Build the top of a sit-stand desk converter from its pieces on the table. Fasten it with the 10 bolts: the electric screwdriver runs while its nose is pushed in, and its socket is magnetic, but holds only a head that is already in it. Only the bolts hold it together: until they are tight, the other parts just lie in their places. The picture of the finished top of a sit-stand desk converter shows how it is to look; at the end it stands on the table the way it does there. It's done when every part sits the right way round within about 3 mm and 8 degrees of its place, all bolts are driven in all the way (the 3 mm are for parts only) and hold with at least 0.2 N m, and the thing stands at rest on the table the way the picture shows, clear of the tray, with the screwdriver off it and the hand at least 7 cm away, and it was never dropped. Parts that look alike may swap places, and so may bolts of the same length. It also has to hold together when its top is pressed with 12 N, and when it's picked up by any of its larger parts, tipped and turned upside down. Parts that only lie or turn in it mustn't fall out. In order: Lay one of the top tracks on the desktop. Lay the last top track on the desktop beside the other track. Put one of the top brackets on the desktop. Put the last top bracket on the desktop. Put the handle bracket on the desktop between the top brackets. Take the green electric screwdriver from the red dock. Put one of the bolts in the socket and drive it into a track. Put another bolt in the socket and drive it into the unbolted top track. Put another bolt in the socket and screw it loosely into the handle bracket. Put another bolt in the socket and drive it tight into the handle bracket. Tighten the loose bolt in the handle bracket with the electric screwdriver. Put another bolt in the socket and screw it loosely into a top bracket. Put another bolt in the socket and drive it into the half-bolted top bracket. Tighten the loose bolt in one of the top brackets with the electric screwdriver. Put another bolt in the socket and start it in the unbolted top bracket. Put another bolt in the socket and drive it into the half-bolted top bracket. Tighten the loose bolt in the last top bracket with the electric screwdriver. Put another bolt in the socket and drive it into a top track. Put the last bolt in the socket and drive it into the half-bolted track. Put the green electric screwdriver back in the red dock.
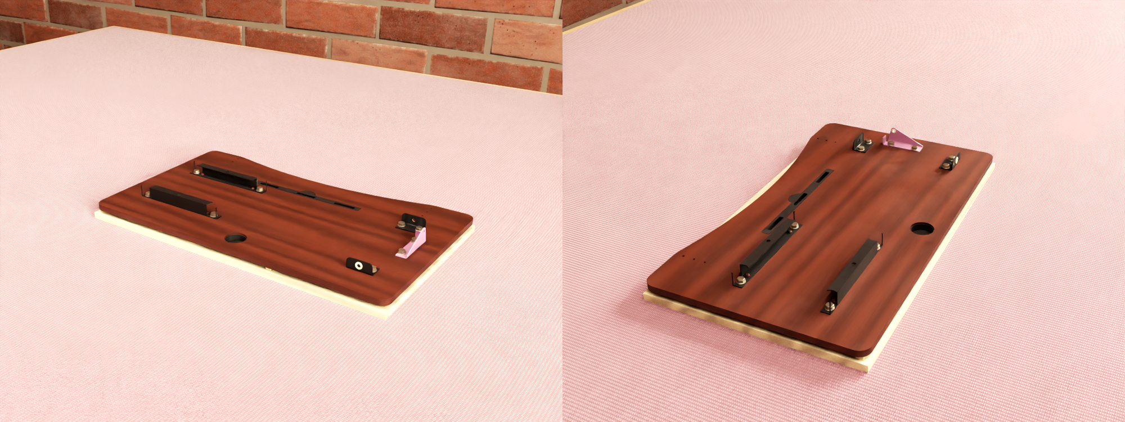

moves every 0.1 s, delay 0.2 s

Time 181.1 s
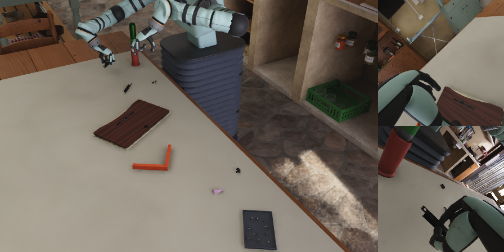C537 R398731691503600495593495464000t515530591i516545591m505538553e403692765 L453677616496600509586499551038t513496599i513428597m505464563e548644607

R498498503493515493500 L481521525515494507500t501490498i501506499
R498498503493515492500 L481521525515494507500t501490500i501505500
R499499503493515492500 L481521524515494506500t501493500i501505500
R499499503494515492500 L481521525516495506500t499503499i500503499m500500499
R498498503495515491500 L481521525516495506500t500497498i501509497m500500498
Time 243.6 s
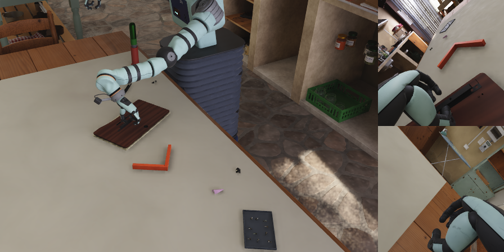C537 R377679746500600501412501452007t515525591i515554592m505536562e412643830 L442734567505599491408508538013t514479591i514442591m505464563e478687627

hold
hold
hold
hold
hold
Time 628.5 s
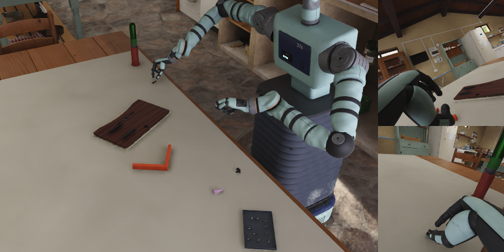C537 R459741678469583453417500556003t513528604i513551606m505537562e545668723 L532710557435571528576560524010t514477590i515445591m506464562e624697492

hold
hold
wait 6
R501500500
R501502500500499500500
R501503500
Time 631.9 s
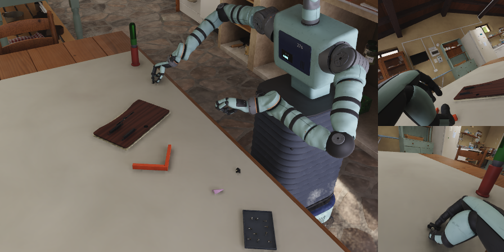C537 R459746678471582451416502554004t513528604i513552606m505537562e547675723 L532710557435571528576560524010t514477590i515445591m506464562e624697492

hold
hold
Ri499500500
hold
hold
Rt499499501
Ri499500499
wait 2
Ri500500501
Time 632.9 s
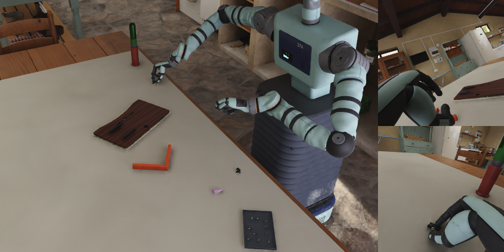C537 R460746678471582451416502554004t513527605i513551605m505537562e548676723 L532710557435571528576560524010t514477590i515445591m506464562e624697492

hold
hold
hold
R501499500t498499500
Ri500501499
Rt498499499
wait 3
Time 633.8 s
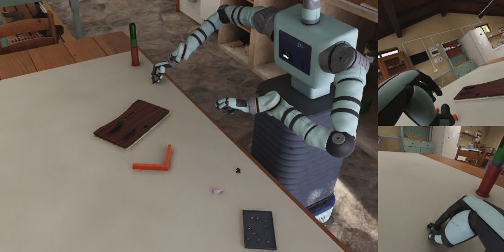C537 R460746678471582451416502554004t513527604i513551605m505537562e548676723 L532710557435571528576560524010t514477590i515445591m506464562e624697492

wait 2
Ri500500501
hold
Rt498498500i500501500
Rt500505499i500495498
Rt501510498i501490497m500500497
Rt502514496i502488496
Rt501510497
Rt500499501i500501501m500500497
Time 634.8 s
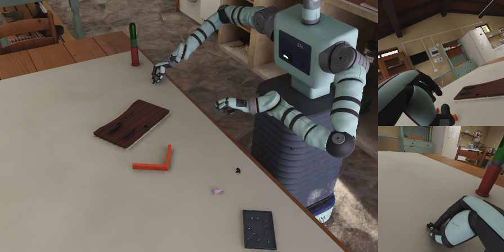C537 R460746678471582451416502554000t513532603i514545603m505537561e548676723 L532710557435571528576560524010t514477590i515445591m506464562e624697492

Rt499497501i499503501
Rt500497501i499504501m500500497
Ri500502501m500500499
Rt500496501i499505501m500500503
Rt500496501i499505501m500500503
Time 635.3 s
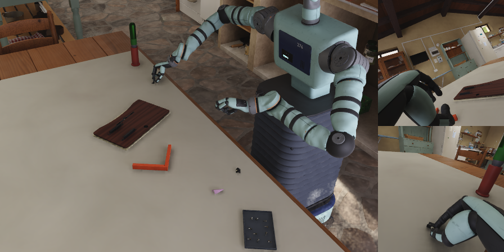C537 R460746678471582451416502554000t513531603i514547604m505537557e548676723 L532710557435571528576560524010t514477590i515445591m506464562e624697492

Ri499506501
R501498500i499505501m500500502
R501497500t500504500i500499501m500500503
hold
Rt500505500i501495500
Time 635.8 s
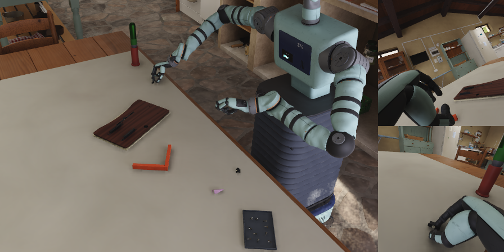C537 R460746678471582451416501554003t513528604i513551605m505537560e548676723 L532710557435571528576560524010t514477590i515445591m506464562e624697492

Rt500504500i501494500
Rt500504500i501494500
Rt499504500i500495499
Rt500503499i501495498
Rt500504498m500500497
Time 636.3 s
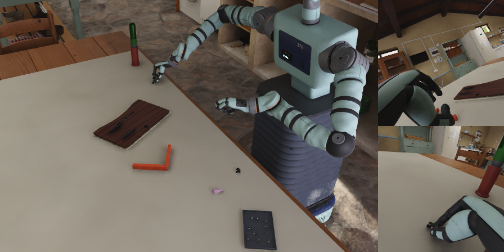C537 R460746678471582451416501554000t513534605i514545606m505537562e548675723 L532710557435571528576560524010t514477590i515445591m506464562e624697492

Rt501506498
Rt501505498
Ri500499499m500500497
hold
Rm500500498
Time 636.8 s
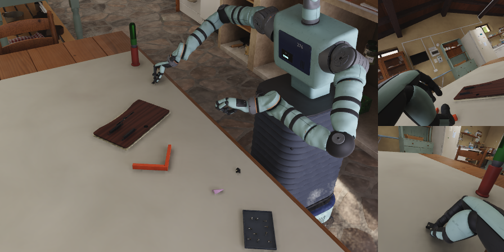C537 R460746678471582451416502554000t513533605i515542605m505537559e548676723 L532710557435571528576560524010t514477590i515445591m506464562e624697492

hold
Rm500500499
hold
Rt501506498
hold
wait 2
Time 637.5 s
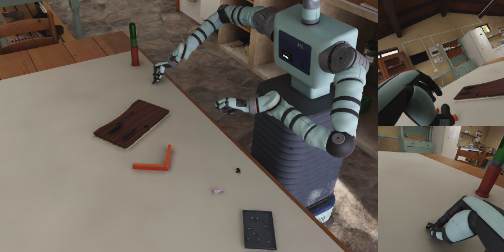C537 R460746678471582451416502554000t513533604i514542605m505537556e548676723 L532710557435571528576560524010t514477590i515445591m506464562e624697492

hold
R501496500
R501491500
R502487499
R502482499
R501478500
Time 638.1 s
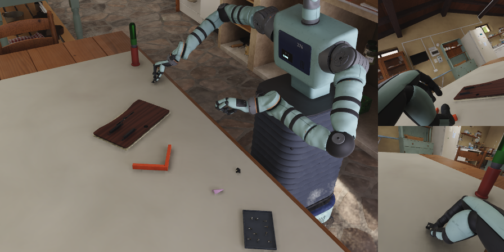C537 R459744678470582451416501554000t513533604i514542605m505537556e548674723 L532710557435571528576560524010t514477590i515445591m506464562e624697492

R501478500
R501481500
R501486500
R501490500
hold
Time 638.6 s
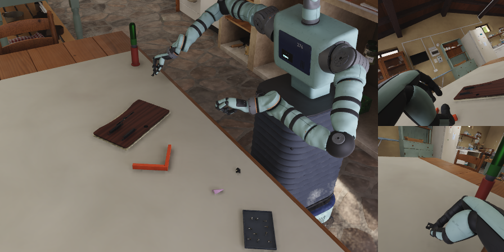C537 R459734678470582452416501554000t513533604i514542605m505537556e547665724 L532710557435571528576560524010t514477590i515445591m506464562e624697492

R502497500
hold
Ri500499499
hold
hold
hold
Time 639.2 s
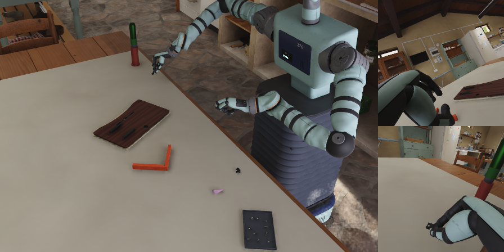C537 R459732679470582451416501554000t513533604i514542605m505537556e547663724 L532710557435571528576560524010t514477590i515445591m506464562e624697492

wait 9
Ri500499499
hold
hold
hold
hold
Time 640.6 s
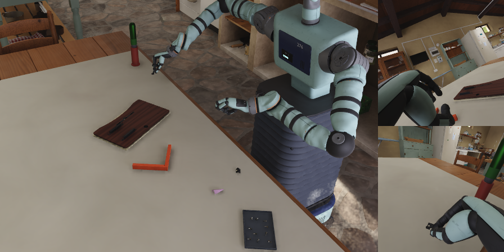C537 R459732678471582451416501554000t513533604i514542605m505537556e547663724 L532710557435571528576560524010t514477590i515445591m506464562e624697492

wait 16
Ri500499499
hold
hold
hold
hold
R502497498 L500499500
R502497493 L496502502499501500500
R503497485500501500500 L491505505498502499500
R505496476499501499500 L484509509497503499500
R506496468498501499500 L477513511496504498500
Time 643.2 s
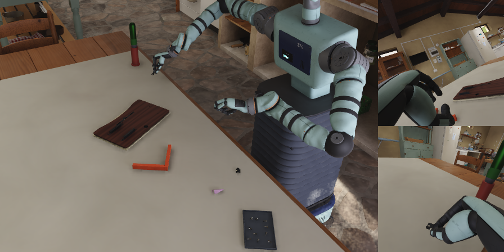C537 R460732676470582452416501554000t513533604i514542605m505537556e547663724 L530711558435571528576560523010t514477590i515445591m506464562e624697493

R507496461498502498500e489519490 L472515513495505498500e471497512
R508496457498502498500 L470517515494505498500
R508497456498502498500 L469517515494505498500
R508498456 L469517515495506497500e468493517
R508498456499501498500i500499499 L469518516495506497500
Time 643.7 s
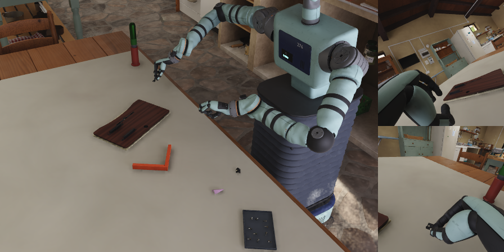C537 R463731656471582450418506557000t513533604i514542605m505537556e542672720 L515720565440576526580559511010t514477590i515445591m506464562e610697499

R508498455498502498500 L471517515494505498500
R508498455498502498500e484526470 L474515513495505498500
R507498456498502499500 L479511511496504498500
R508499456498502499500 L486507507497503499500
R508499457498502498500e486521464 L492503504
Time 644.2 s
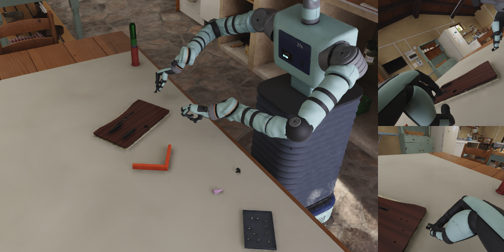C537 R467731631473581449420510559000t513533604i514542605m505537556e534688707 L498730573447581525583556497010t514477590i515445591m506464562e595695509

R508500460498502498500
R507503466e496522467
R505507475499501499500e503522472 L501498500
R504510484
R503511493
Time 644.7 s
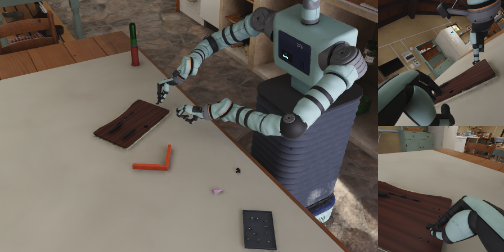C537 R470733610473581448422514561000t513533604i514542605m505537556e529700688 L495732575448582524583555494010t514477590i515445591m506464562e590694513

R502510498
R501507500e503507497
R501503500
R501500500
hold
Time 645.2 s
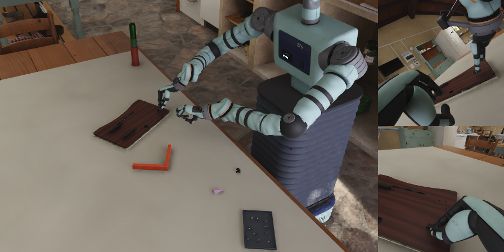C537 R471739607474581447423515562000t513533604i514542605m505537556e531706683 L495732575448582524583555494010t514477590i515445591m506464562e590694513

hold
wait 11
Ri500499499
hold
hold
hold
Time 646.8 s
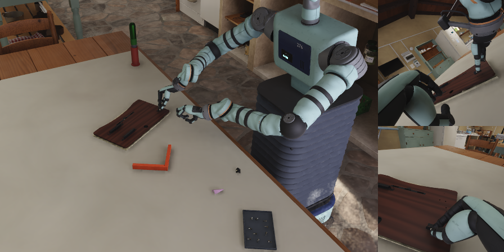C537 R471739607474581447423515562000t513533604i514542605m505537556e531706683 L495732575448582524583555494010t514477590i515445591m506464562e590694513

hold
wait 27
Rt501506498
hold
hold
hold
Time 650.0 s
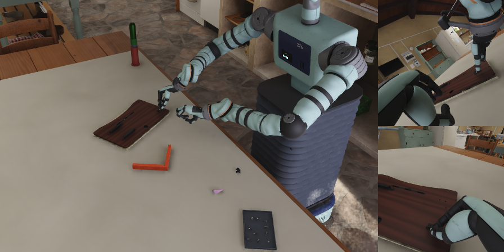C537 R471739607474581447423515562000t513533604i514543605m505537556e531706683 L495732575448582524583555494010t514477590i515445591m506464562e590694513

hold
hold
hold
hold
hold
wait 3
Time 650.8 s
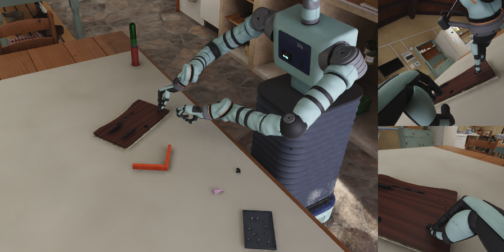C537 R471739607474581447423515562000t513534604i514543605m505537556e531706683 L495732575448582524583555494010t514477590i515445591m506464562e590694513

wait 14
R502499500
R502501500501500502500e505507496
R502502499501500504500
R502503499501500504500e507510495
R502503499501500503500
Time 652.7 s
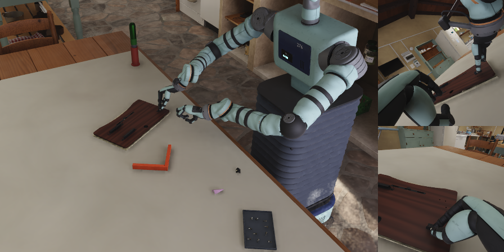C537 R471740607473581448423514562000t513534604i514543605m505537556e533707683 L495732575448582524583555494010t514477590i515445591m506464562e590694513

hold
hold
R501498500
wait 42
R501498500500501500500
R501498500500502500500
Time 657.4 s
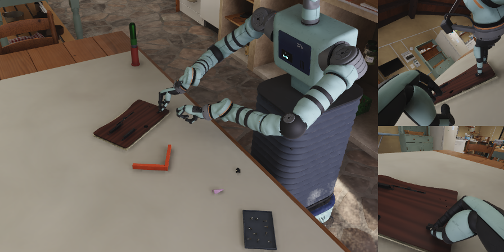C537 R471741607469580449422510562000t513534604i514543605m505537556e535710682 L495732575448582524583555494010t514477590i515445591m506464562e590694513

R501499499
hold
hold
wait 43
Rt500503499i500499499
Rt500501500i500500501
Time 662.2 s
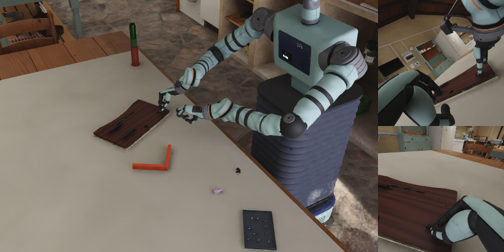C537 R471741607469580449423510563000t513534604i514543605m505537556e535711681 L495732575448582524583555494010t514477590i515445591m506464562e590694513

Rt500499500i500501500
Rt500498500i500502500
Rt500498500i499502500
Rt500498500
Ri499503500m500500501
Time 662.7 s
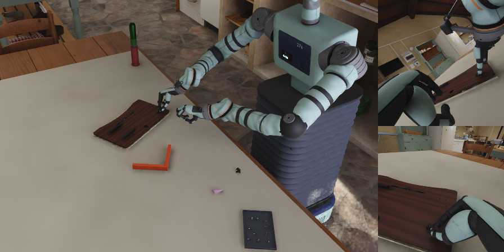C537 R471741607469580449423510563000t513532604i514545606m505537556e535711681 L495732575448582524583555494010t514477590i515445591m506464562e590694513

Rt500501500i500502500m500500503
Rt500501500m500500502
Rm500500502
Rm500500503
Rt500498500i500502500m500500503
R501497500t500495500i499504499m500500503
R502496500t500496500i499504500
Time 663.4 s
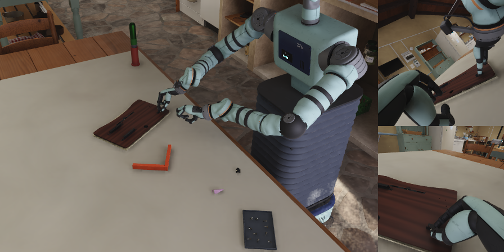C537 R471741607469580449423510563000t513532604i514548606m505537560e535711681 L495732575448582524583555494010t514477590i515445591m506464562e590694513

R502493501e503503498
R503490502i500501500
R507487505e507507500
R510485508
R511486510
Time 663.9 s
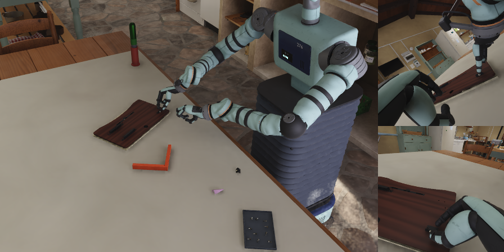C537 R471739607469580449423510563004t513528604i513552605m505537563e536711681 L495732575448582524583555494010t514477590i515445591m506464562e590694513

R510487511
R508489508
R506493505
R504496502
hold
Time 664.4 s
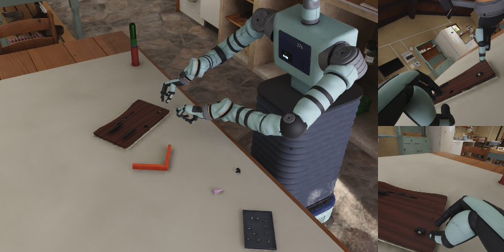C537 R476733613469580449423510563004t513528604i513551605m505537563e539713685 L495732575448582524583555494010t514477590i515445591m506464562e590694513

hold
hold
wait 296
B500494500
B500482500
B499468500
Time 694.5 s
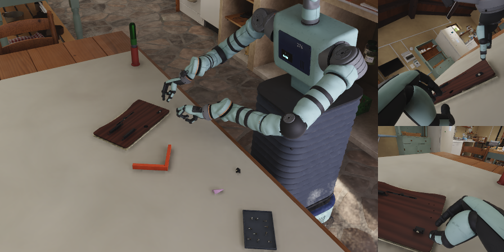C537 R477732613469580449423510563004t513528604i513551605m505537563e540713686 L495732575448582524583555494010t514477590i515445591m506464562e590694513

B499456499
B499448499
B499446499
B499451500
B499460500
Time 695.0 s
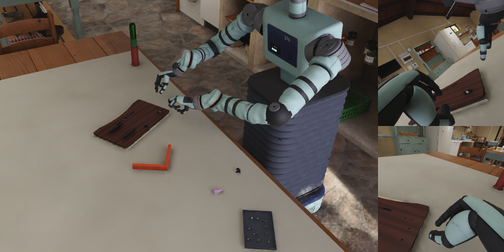C537 R466732633469580449423510563004t513528604i513551605m505537563e531713703 L484732595448582524583555494010t514477590i515445591m506464562e581694530

R503496496501500501500 B500474500
B500489500
hold
hold
hold
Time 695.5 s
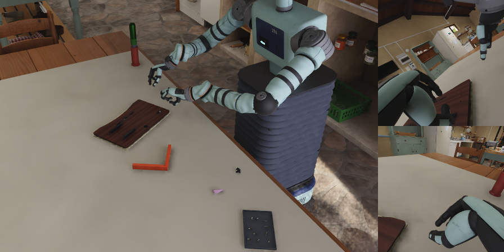C537 R459732647468580449423510563004t513528604i513551605m505537563e522713718 L477732608448582524583555494010t514477590i515445591m506464562e573694546

hold
hold
L501498500
hold
hold
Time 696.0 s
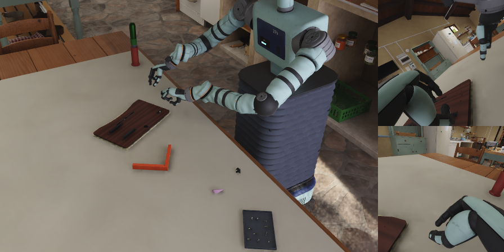C537 R459732647468580449423510563004t513528604i513551605m505537563e523713719 L477732608448582524583555494010t514477590i515445591m506464562e573694546

hold
hold
hold
hold
hold
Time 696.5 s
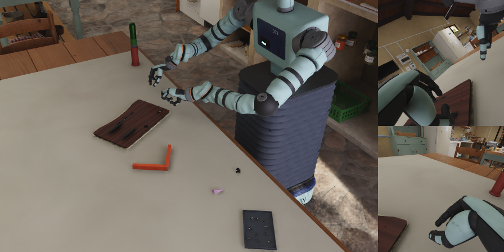C537 R459732646468580449423510563004t513528604i513551605m505537563e523713719 L478732608448582524583555494010t514477590i515445591m506464562e573694546

R502497500501499500500 L502498498t500504500i499496500
R503495501503496501500 L506498495501498500500t500506501i499494500
R505491502507492502500 L511497490502495499500
R509487502512486503500 L517497482504492499500t499503500
R511483503515481503500 L522497475505490499500
R513479504518476503500e486473519 L527497470506487498500e528509482
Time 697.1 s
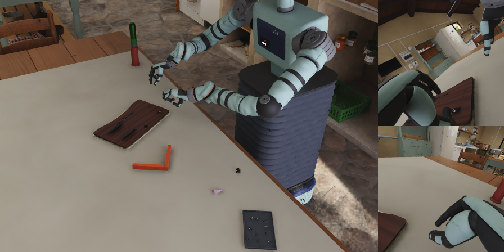C537 R460730647471584453418503557004t513528604i513551605m505537563e522712720 L481732604447582523584554500018t514482591i514439591m506464562e575695544

R514477505520472502500 L531496466507485497500
R515476506521471501500 L532497465508485498500
R515476505519470499500 L531498464508485498500e535509485
R515476505518469497500 L531498464508485498500
R514477505517469496500 L531499465508485498500e535505488
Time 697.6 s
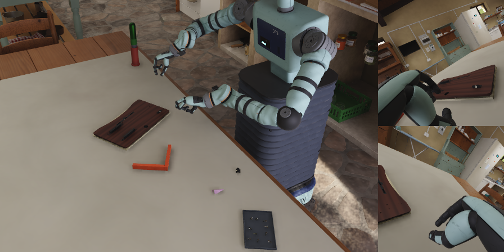C537 R468719651485596475401487508004t513527604i513551605m505537563e515697731 L496731587445581520583549528019t513483590i514439591m506464562e592701535

R513479504514472495500 L531500464507485498500
R511482504511478495500 L531500464507485498500
R508487503508484496500 L531499464508485499500e534499491
R504492501505490497500 L531499464508485499500
R502496500 L531500465508485498500
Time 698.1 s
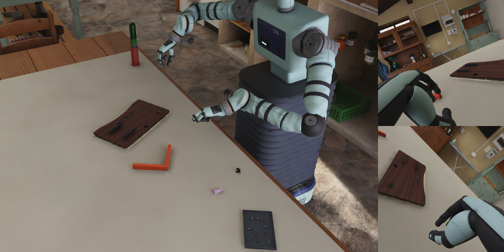C537 R475709654499600498410498457004t513527604i513551605m505537563e511678738 L513730567443581517572539557019t513483590i514439591m506464562e612704528

L531500465508484499500e532492494
L531499465508484499500
L531499465508485499500
L531499464508485499500
L531499464508485499500e528483495
